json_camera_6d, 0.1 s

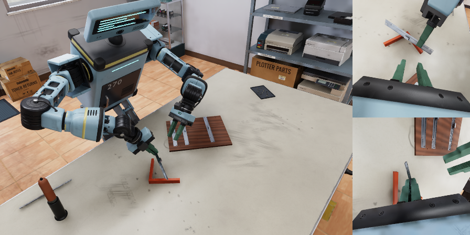R -97 150 1115, 55 55 63, 76 -64 -11, 3. L -14 83 1131, -41 91 6, -70 -36 62, 30. Base. Camera 851, -5 -81 -59
{"right": {"position": [-0.097, 0.150, 1.115], "rotation": [-0.338, -0.540, 0.771, 0.762, -0.638, -0.113], "gripper": 0.003}, "left": {"position": [-0.014, 0.083, 1.131], "rotation": [-0.588, -0.207, -0.782, -0.699, -0.356, 0.620], "gripper": 0.030}, "base": [0.000, 0.000, 0.000]}

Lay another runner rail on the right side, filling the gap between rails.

{"right": {"position": [-0.088, 0.128, 1.140], "rotation": [-0.572, -0.465, 0.676, 0.601, -0.798, -0.041], "gripper": 0.000}, "left": {"position": [-0.018, 0.091, 1.131], "rotation": [-0.552, -0.224, -0.803, -0.719, -0.360, 0.594], "gripper": 0.030}, "base": [0.000, 0.000, 0.000]}
